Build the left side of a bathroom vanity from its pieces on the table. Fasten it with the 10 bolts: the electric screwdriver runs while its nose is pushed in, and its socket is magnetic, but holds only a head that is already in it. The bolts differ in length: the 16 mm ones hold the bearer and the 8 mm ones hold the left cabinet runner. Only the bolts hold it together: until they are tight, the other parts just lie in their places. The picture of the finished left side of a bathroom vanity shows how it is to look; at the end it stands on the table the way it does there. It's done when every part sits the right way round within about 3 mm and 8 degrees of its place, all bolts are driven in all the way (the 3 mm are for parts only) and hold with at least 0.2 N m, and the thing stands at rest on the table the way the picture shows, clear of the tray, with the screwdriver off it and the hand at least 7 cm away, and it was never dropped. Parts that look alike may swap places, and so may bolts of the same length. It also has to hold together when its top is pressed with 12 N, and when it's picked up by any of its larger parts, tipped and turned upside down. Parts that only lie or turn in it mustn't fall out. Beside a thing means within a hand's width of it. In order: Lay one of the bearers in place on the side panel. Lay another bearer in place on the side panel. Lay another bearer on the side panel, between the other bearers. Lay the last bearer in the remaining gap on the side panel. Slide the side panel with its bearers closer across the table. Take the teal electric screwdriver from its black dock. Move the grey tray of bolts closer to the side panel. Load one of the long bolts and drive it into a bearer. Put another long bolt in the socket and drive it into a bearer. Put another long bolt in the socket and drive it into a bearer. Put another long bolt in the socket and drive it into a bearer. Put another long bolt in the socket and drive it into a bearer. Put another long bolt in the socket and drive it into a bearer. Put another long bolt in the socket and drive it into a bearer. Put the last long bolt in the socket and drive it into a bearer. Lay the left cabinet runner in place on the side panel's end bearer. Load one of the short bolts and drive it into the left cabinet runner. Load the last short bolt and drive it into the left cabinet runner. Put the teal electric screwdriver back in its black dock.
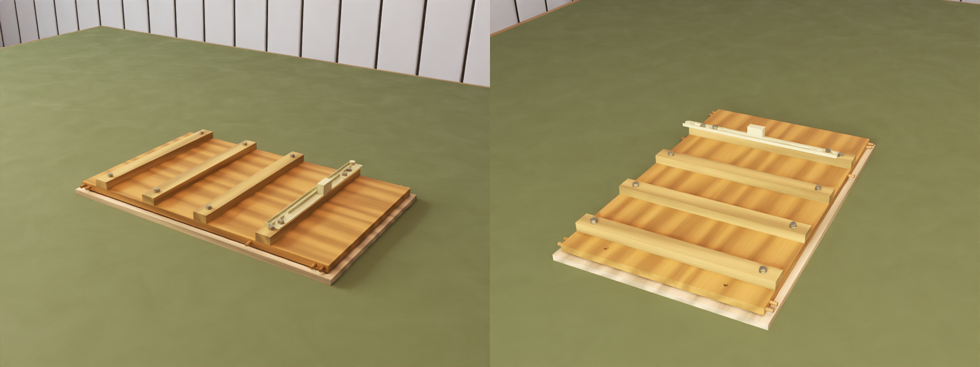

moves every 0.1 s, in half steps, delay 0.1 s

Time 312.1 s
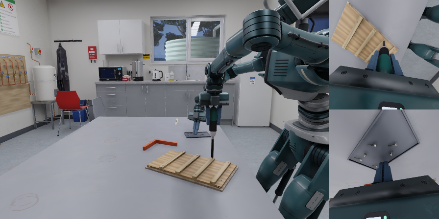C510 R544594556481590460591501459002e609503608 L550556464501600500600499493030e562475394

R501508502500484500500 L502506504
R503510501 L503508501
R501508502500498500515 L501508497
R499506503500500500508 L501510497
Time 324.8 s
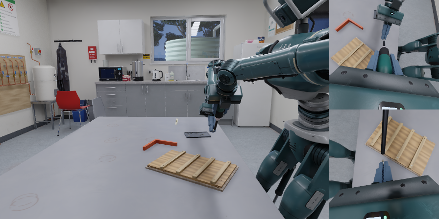C510 R555569485492579440403479485002e579497585 L553540455506570571600499493030e594489356

L498504510
L500504504
L500504504
L501502506
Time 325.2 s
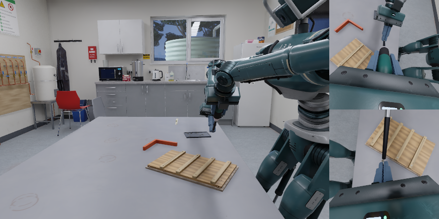C510 R555569485492579440403479485002e579497585 L552541457506570571600499493030e592489357

R500498500 L502502504
L503502503
L505502502
L505502502
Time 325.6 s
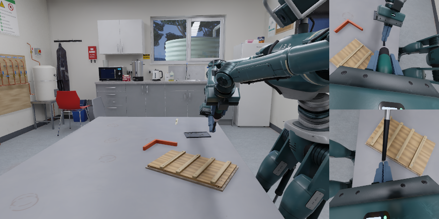C510 R555569485492580440403479485002e579497585 L553541458506570572600499493030e592489357

L505502502
R502498499498504496500
R504496498498516486500 L503502503
R506496499497524477500
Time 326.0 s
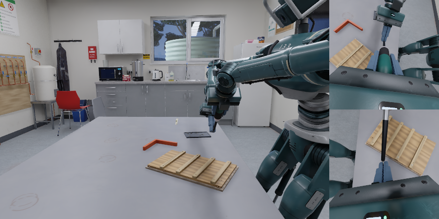C510 R555569485493580440402482488002e579498585 L553541458505570571600500493030e592489357

R505498498495528474500
R504498498496524476500 L500504504
R501496497498514486500 L497506508
L498510510
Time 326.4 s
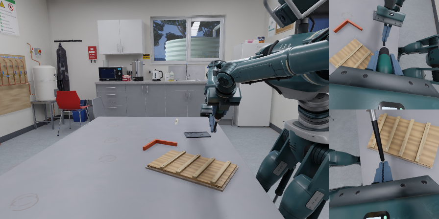C510 R556570486496580441400500506002e579499586 L553542459506570571600499493030e592489358

L500510509
L500510511
L500510511
L501506506
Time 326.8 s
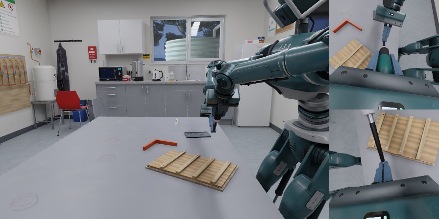C510 R556570486496581441400500507001e579499586 L553543460506570571600499492030e590490358

R501492493 L501500502
L499496498
L499496498
L499496498
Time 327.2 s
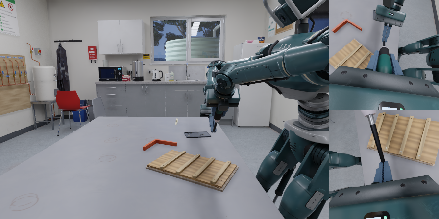C510 R556570486496581441400500507002e579499586 L553542459506570571600499492030e591490358

hold
hold
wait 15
R501500497498500501514
R501500497498500501511
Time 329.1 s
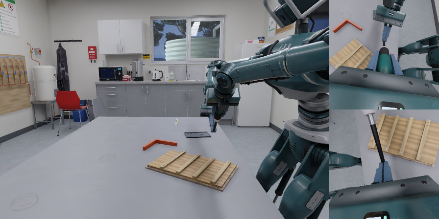C510 R556569485496580440400500507002e579499586 L553542459506570571600499492030e591489358

hold
hold
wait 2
L501496497
L500490491
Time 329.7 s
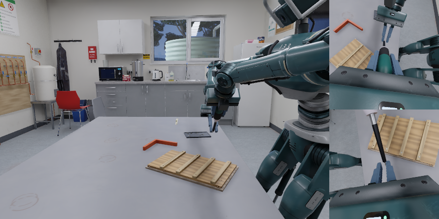C510 R556569485496580440400500507013e579499586 L553542459505570571600500493030e591489358

L499484483500500500500
R499500503 L501478478496500502500
R500500509 L508478479487500501500
R502500523 L514488487474500501500
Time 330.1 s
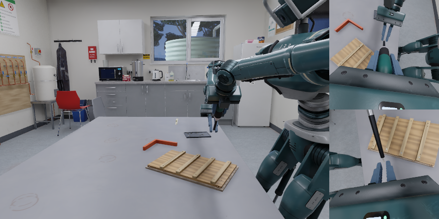C510 R556569485496580440400500507013e580499586 L553539455505572569600500493030e594488356

R503502542503496501495 L517500495462500504500e473462518
R503506562507490506500 L522508501456500504500
R501510576511484510500 L525510502453500503500
R500516585518474516500 L524512500451500502500e444452555
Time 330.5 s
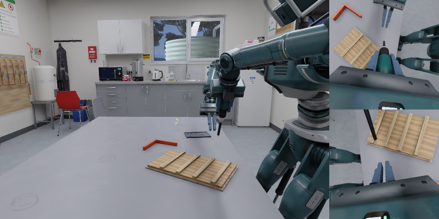C510 R557570496496582442400497502005e586497593 L558539454504589545600499493030e586479362

R497518593524464520500 L523510498451500504500
R497522597529458520500 L523510498454500505500
R493524599529458520500e525480522 L522514499462500504500
R494526601530456518500 L515524500474500501500e464480553
